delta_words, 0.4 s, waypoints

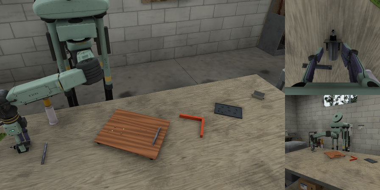R -563 739 663, 0 100 0, -32 0 95, 55. Base. Camera 779, -1 58 81, 100 1 0

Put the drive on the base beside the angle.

R down 9 away 1 tipaway 0 B500500500
